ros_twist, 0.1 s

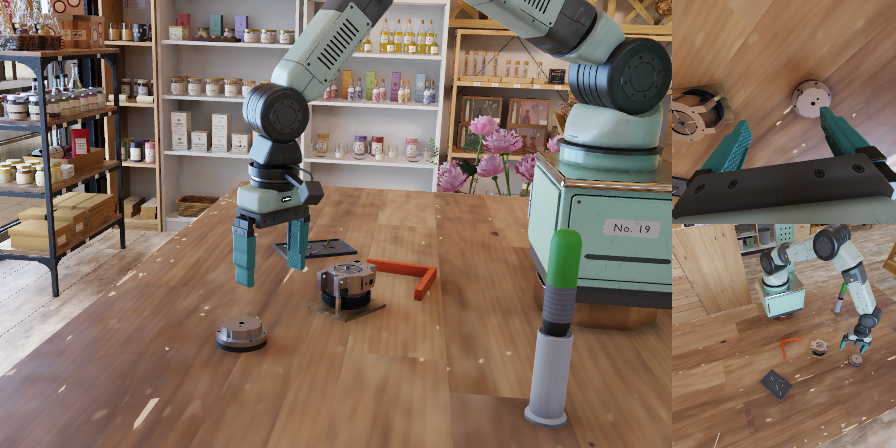R 505 205 101, 2 -3 -100, 56 83 -1, 92. Camera 312 1167 430, 10 -96 -26, -99 -11 3

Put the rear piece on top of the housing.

twist: {linear: {x: 0.089, y: 0.093, z: -0.083}, angular: {x: 0.04, y: 0.06, z: 0.00}}
gripper: {position: 0.092}
